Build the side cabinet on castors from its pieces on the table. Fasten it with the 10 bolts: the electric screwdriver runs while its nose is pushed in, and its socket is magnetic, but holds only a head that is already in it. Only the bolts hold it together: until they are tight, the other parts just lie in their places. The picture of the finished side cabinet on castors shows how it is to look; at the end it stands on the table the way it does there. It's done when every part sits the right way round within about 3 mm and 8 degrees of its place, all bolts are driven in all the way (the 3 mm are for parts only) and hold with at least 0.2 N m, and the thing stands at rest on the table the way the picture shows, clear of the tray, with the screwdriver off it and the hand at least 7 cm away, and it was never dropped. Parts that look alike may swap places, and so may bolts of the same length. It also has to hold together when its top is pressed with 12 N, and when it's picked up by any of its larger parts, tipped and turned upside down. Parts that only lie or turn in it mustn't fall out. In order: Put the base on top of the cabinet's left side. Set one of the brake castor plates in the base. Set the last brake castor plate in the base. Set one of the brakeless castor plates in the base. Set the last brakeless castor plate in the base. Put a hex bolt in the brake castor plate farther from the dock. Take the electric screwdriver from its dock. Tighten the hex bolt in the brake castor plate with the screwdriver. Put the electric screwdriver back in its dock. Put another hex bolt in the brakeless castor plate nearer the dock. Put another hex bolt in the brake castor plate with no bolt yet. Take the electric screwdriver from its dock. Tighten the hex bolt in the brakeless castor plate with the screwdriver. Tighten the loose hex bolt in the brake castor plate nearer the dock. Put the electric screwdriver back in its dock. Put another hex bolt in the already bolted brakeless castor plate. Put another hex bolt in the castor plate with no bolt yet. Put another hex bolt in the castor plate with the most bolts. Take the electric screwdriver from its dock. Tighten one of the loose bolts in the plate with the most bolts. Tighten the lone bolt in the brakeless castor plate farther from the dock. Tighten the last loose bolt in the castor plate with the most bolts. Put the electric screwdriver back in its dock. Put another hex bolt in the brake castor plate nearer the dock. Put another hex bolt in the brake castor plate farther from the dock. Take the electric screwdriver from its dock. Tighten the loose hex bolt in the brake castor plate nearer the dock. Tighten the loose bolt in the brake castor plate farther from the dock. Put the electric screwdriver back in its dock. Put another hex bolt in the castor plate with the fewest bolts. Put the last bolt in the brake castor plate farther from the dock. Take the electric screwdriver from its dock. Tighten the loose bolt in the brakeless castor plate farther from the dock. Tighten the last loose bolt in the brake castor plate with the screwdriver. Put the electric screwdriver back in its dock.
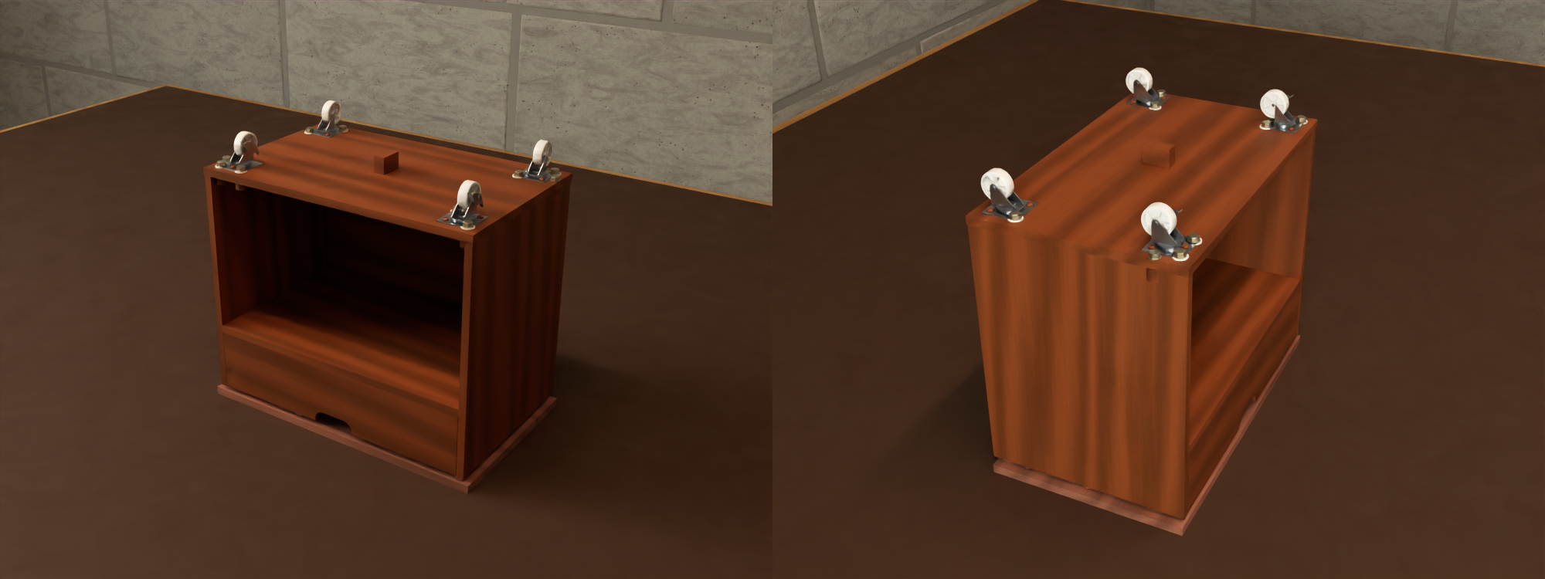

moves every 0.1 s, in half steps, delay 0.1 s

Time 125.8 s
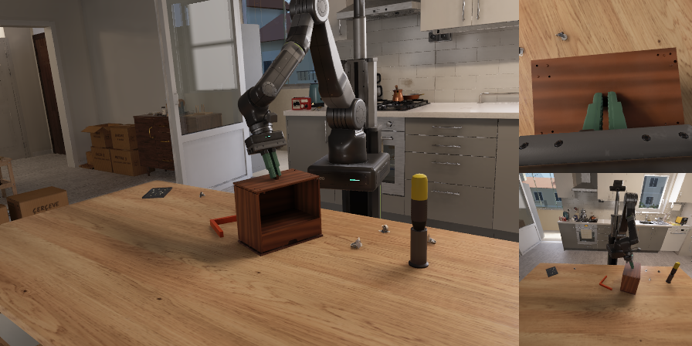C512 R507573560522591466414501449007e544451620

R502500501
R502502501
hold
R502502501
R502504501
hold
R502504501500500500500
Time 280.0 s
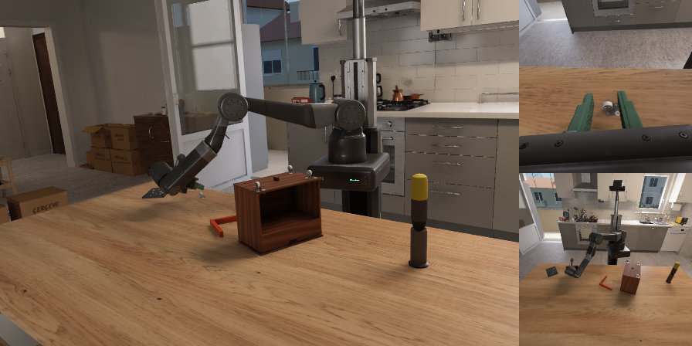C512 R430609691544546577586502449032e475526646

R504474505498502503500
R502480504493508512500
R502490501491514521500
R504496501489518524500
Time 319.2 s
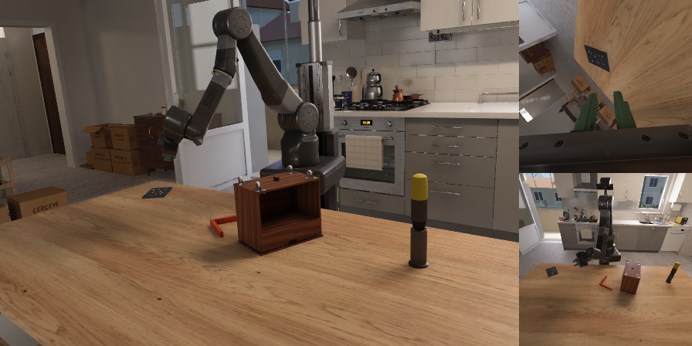C512 R413565641466560573490575434022e481459624

R488512554525480484500
R488512554523480483500
R488514554523480483500
R488514551523482483500
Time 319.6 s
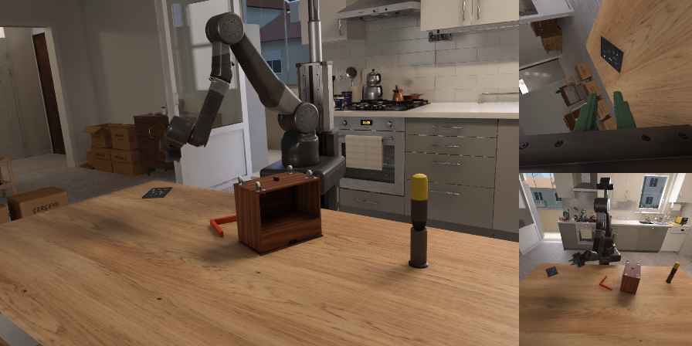C512 R410569653462550578510586450022e474462627

R488514551523482480500
R486514550523482480500
R488516551523482480500
R488516551522480479500
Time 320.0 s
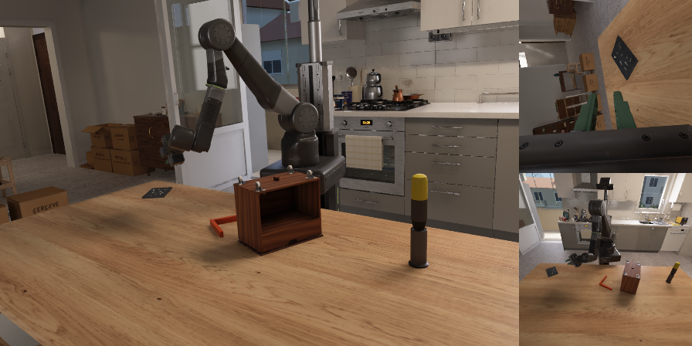C512 R406572665457542580530590468022e466466632

R488516551522480479500
R486518550522482479500
R486518547522482479500
R488518549520482478500
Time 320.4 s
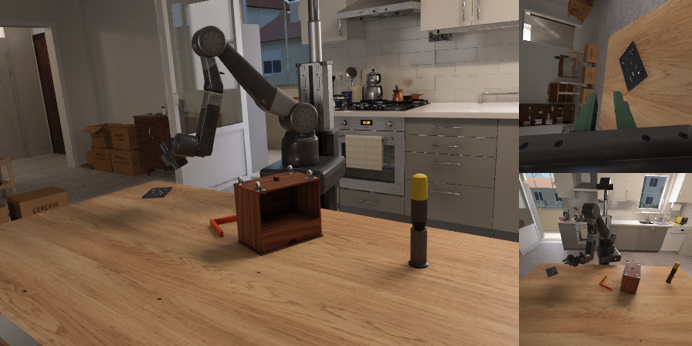C512 R403576676452536580548587489022e459470639

R489520547520482478500
R487520546521482476500
R486522545521482476500
R484524546520482478500
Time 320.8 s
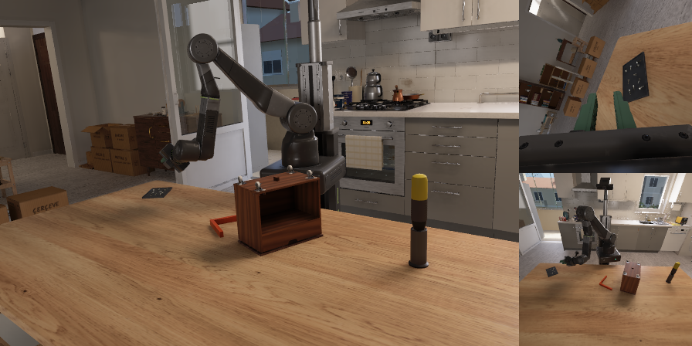C512 R399581686447532579563577510022e452475649

R484524546518482476500
R486524545518482476500
R486526545518482476500
R486528545518480476500
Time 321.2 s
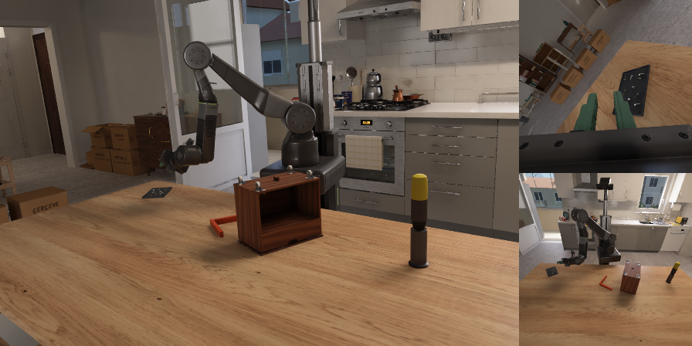C512 R395586696442531576573561530022e446480660

R485530542517480475500
R484530541517480475500
R484530541518480476500
R485534542517480475500
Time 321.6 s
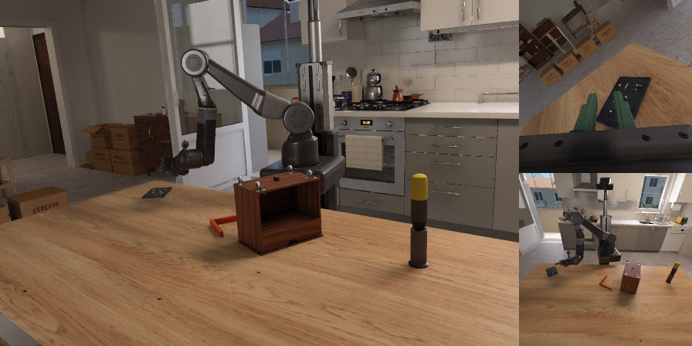C512 R391593706437533571577541549022e443486673

R485538539517480475500
R485538536516480477500
R484540531516480477500
R485540526514480478500
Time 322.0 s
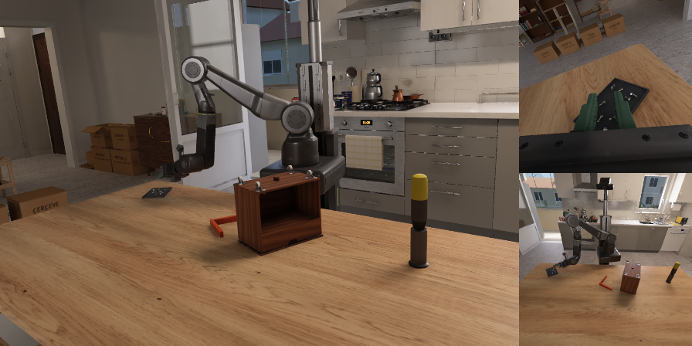C512 R388602714433536565574520564022e441492686

R488540519512482481500
R491532515509486485500
R493526509507488488500
R494522508
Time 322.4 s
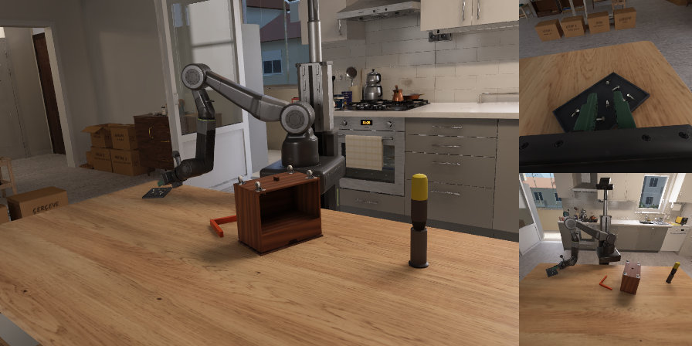C512 R384610719431540560566502575022e440498694

R495518504
R497508500500500500500
hold
hold
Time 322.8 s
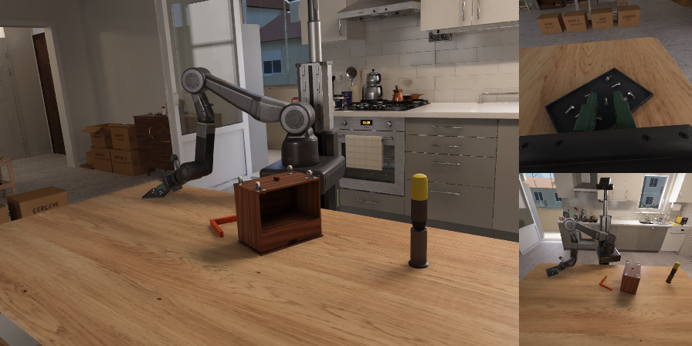C512 R383614720430541559564500577022e439501696

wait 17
R502500501500500500492
R498502503
R492506504
R493508502
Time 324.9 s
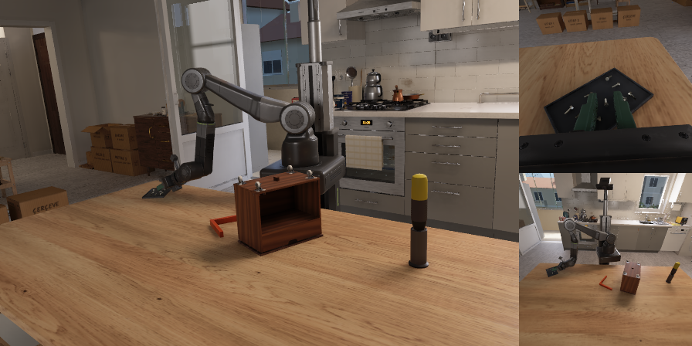C512 R382615721430541559564500577015e439501696

R496508502
R500506500
R501506498
R501504498
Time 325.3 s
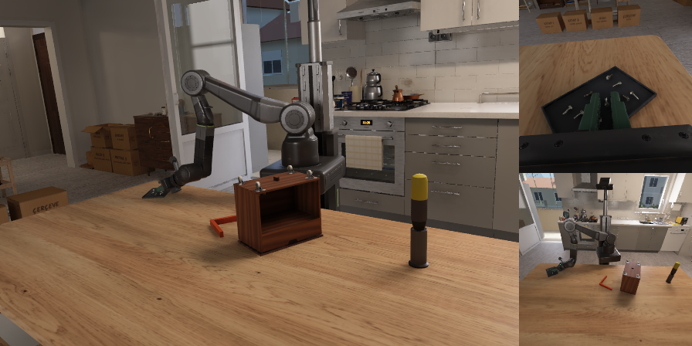C512 R381617721430541559564500577014e438503697

R502502501
R502500501
R500502500
R501502498
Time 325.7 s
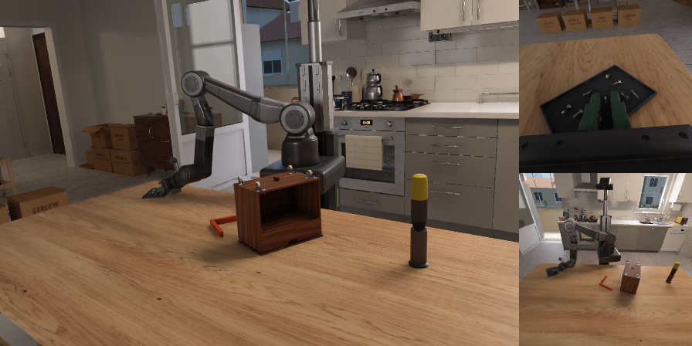C512 R381617721430541559564500577014e438504697

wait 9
R500500500500500500494
hold
hold
hold
hold
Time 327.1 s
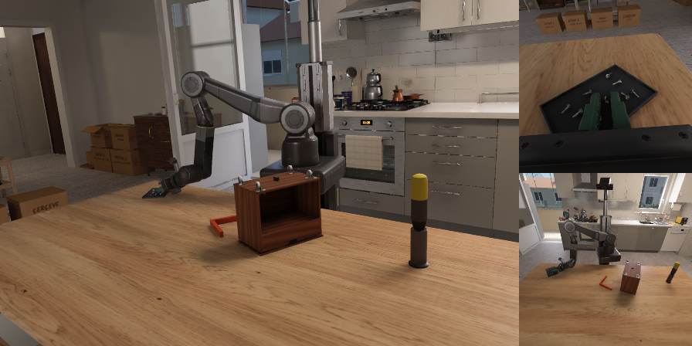C512 R381618721430541559564500577014e438505697

hold
R501500498500500500495
hold
hold
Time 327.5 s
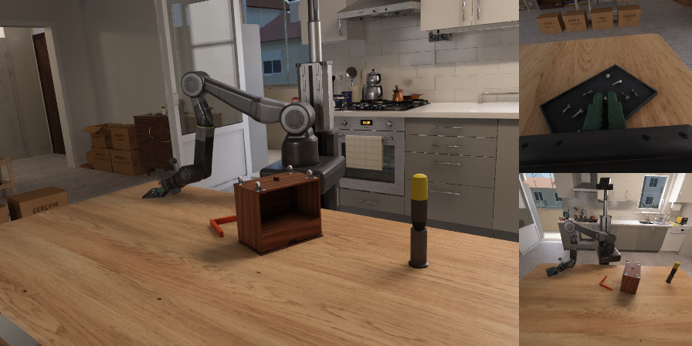C512 R381618721430541559564500577006e438505697

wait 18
R503492500
R504474495503500500500
R508452486506502499500
R518432471513504500500
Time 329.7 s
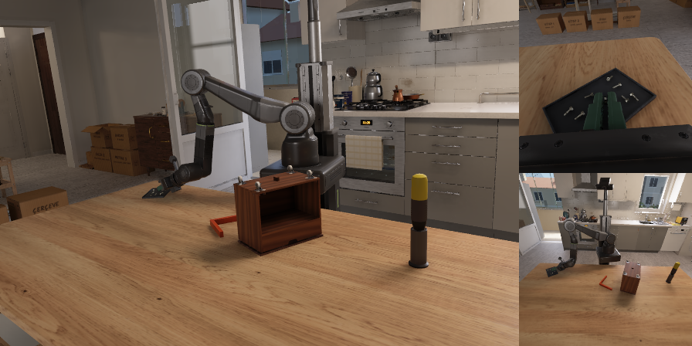C512 R382614721430540559564498577006e439503696

R527422455517504501500
R535426441518506499500
R543432432518506499500
R546440424517506498500
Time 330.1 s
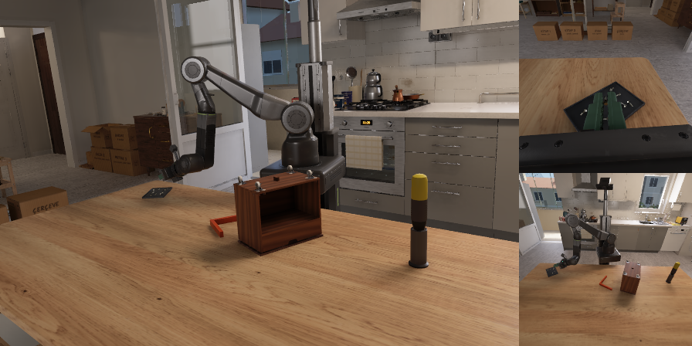C512 R388598710432534566566489574006e441491684

R547448423515508497500
R547452420514508495500
R548456416511508493500
R551460415509508492500
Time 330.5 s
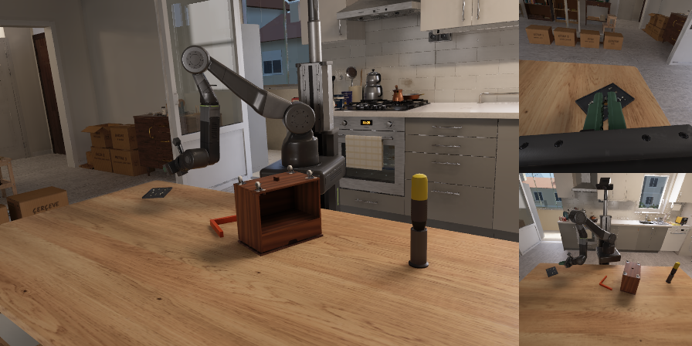C512 R398587693437528572569479569006e444483663

R551462415506508492500
R551464415505508491500
R551466415504508488500
R552470414503508487500
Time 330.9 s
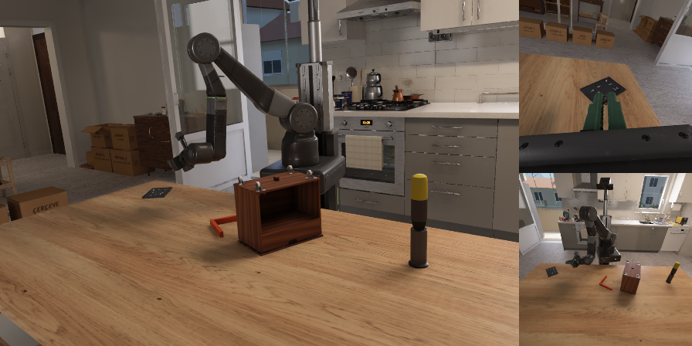C512 R409579674443529577571471564006e454475640

R552472414500506487500
R552474414497504485500
R553476412496504482500
R555476413495502481500
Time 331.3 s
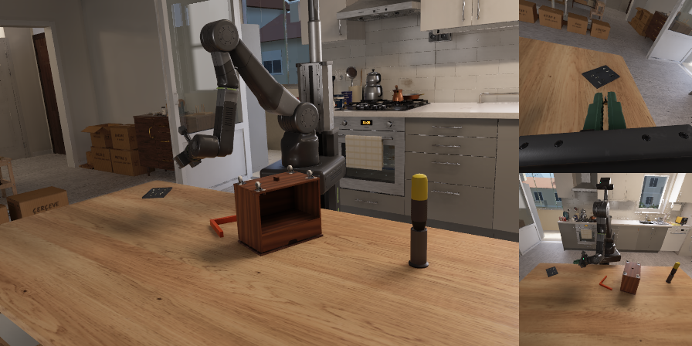C512 R420573655449536578569463562006e470467623

R553478412493502479500
R553480412492500478500
R553482409490498477500
R551482408491496475500
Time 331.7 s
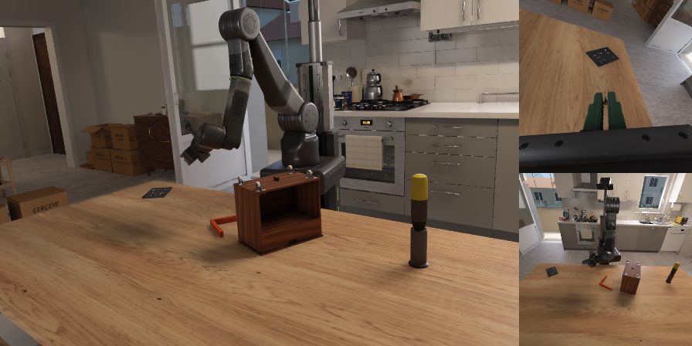C512 R432569635455547576563456564006e487460614

R550482410490496474500
R550484410486494472500
R553484409485490471500
R553486409485488471500
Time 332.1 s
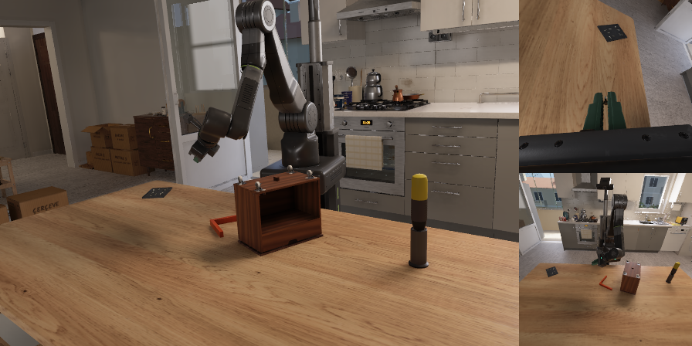C512 R443565614463562569550450571006e500456612

R550488410485488471500
R549488411485486471500
R546488414485484471500
R544488417485484471500
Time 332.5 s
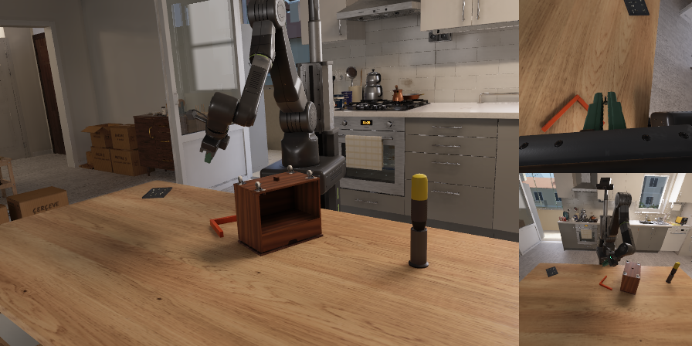C512 R455563594471576558530450581006e509453611

R541490421485482471500
R542492423485482471500
R542494426484482472500
R544494427484480472500
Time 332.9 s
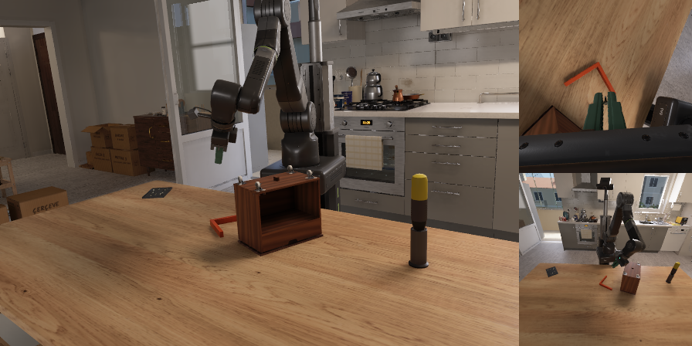C512 R465561576482587546508455589006e514452610

R542494429485480473500
R538496431485480473500
R537498433485478473500
R539498434484478475500
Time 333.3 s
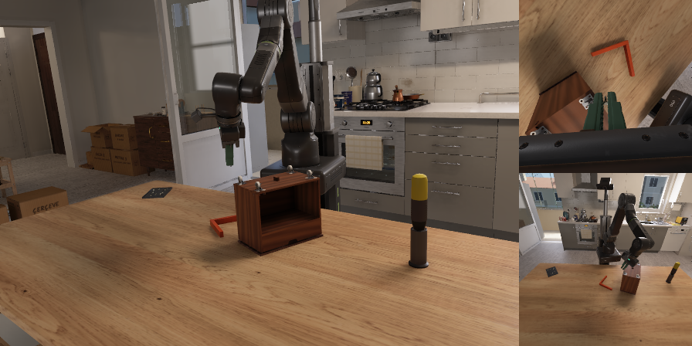C512 R474560560494594534485466593006e516454608

R540500435484478475500
R539502437484478475500
R538506441486478476500
R533510447487480477500
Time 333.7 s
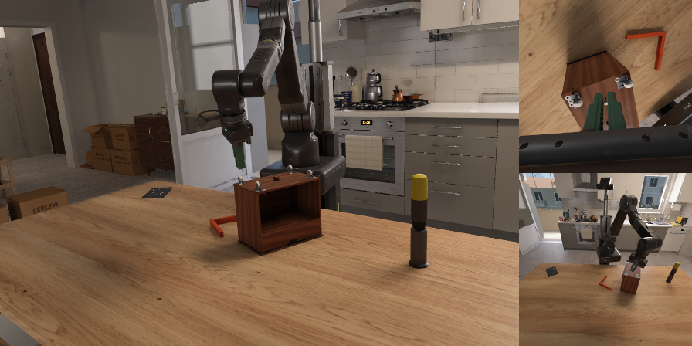C512 R483561545507597523464481591006e516456603

R529516456488482480500
R520520470489486484500
R513520483491490488500
R506518492495494494500
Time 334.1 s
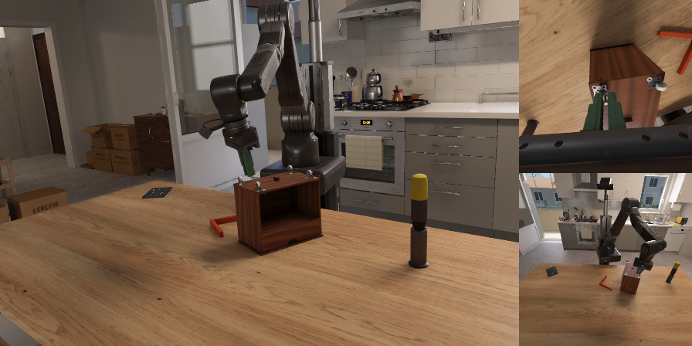C512 R488565537518597517451494587006e515460598

R501514498
R500506500498498499500
hold
R500498503
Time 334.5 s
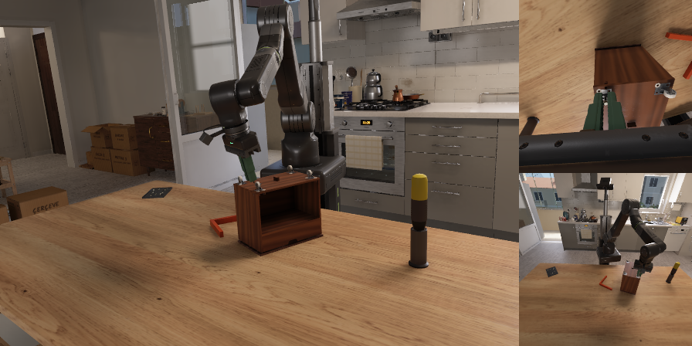C512 R489567535520597516448497585006e515462597

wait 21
R500500503
R500504503
R499508504
R499510504
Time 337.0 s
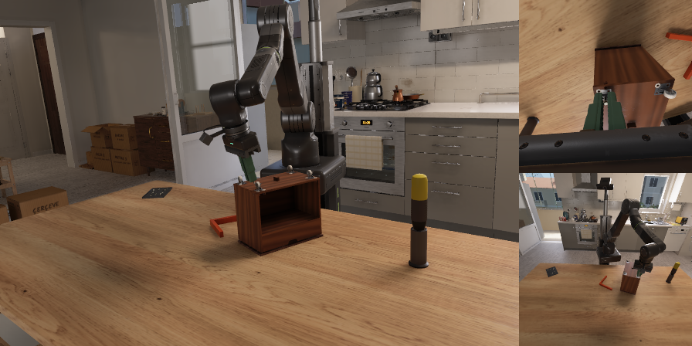C512 R489568536520597516448497585006e515462597

R499510504
R500510503
R500510503
R500510503
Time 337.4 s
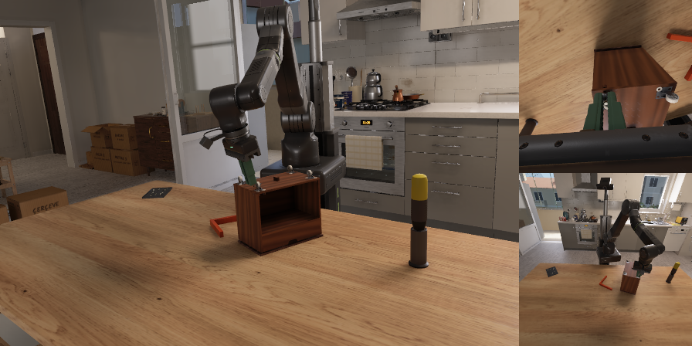C512 R489570536520597516448497585006e514463596

R500508503
R500504503
R502502501
R502502501
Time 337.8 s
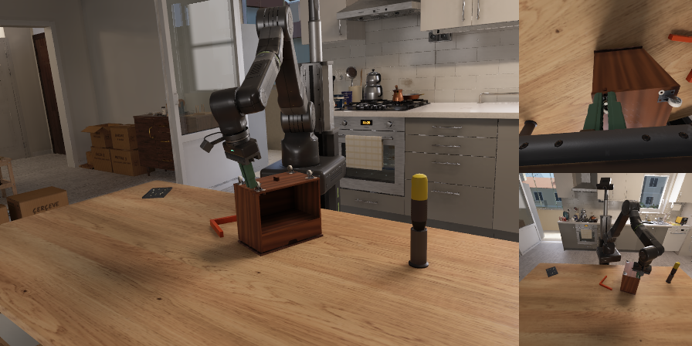C512 R489572536520597516448497585006e514463595

hold
hold
R500500503
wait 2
R499500502
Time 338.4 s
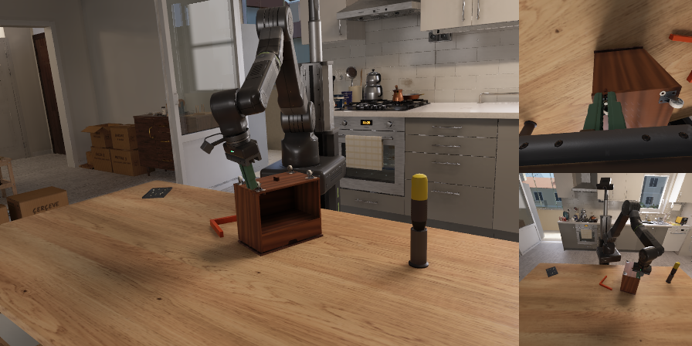C512 R489573536520597516448497585006e514464595

R499502502
hold
R500502503
R500502503
R502502501
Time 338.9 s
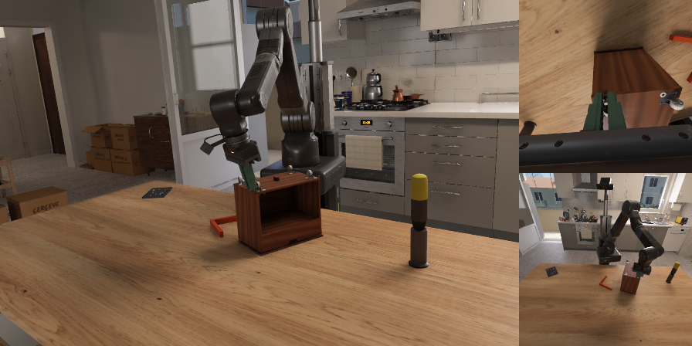C512 R489574536520597516448497585006e514464595

R502502501
R499502502
hold
R500500503
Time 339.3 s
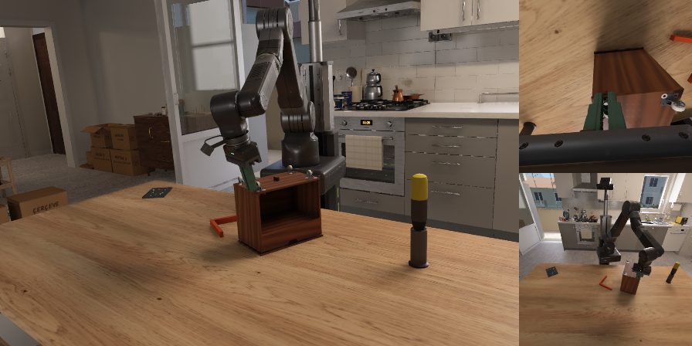C512 R489575536520597516448497585006e514464594

R502500501
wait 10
R499498502
R499496502
hold
R500498503
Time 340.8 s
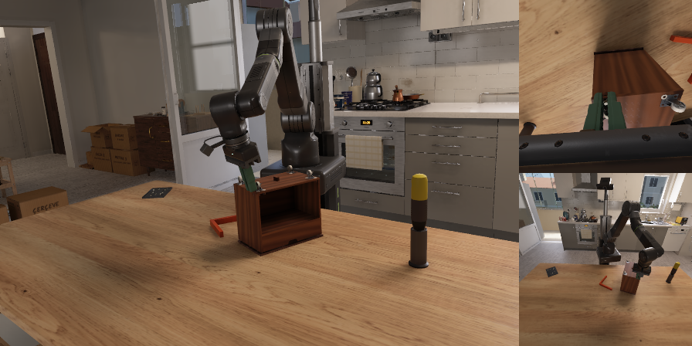C512 R488574536520597516448497585006e514464594

R500500503
hold
R502502501
hold
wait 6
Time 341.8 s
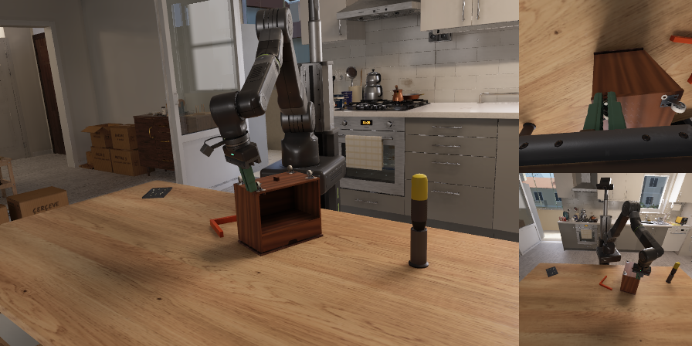C512 R488575536520597516448496585006e514465594

hold
R500500503500500500514
R500500503500500500508
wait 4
R500496500
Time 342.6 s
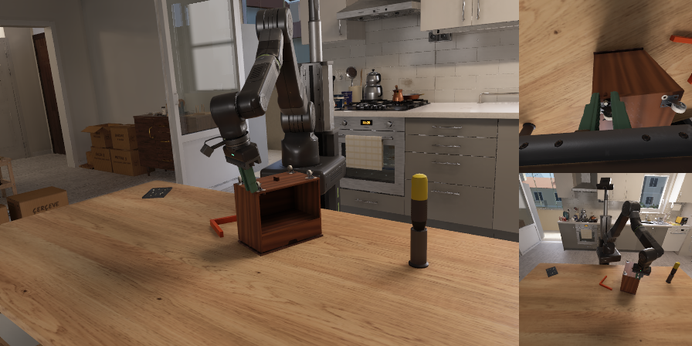C512 R489575536520597516448496585014e514465594

R496494499
R494490498
R492482497
R496476499
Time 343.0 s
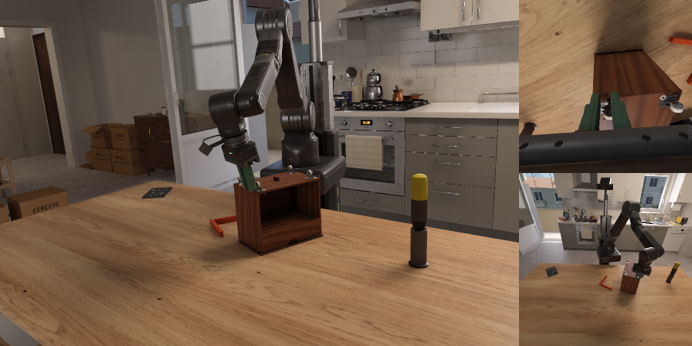C512 R488574535520597516448496585014e513465594

R499476502
R503478502
R508484506
R511492509
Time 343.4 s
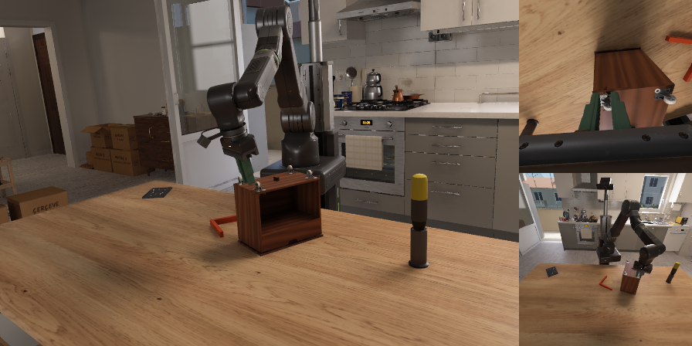C512 R488569535520597516448497585014e514463596

R509496507
R505498506
R502498504
hold
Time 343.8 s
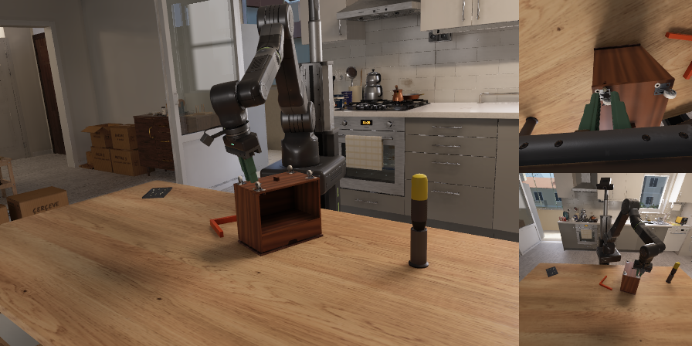C512 R489568536520597516448496585014e515462597

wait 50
R502498501500502500540
R507482501500502500540
R515466497500502503540
R539454489501510506540
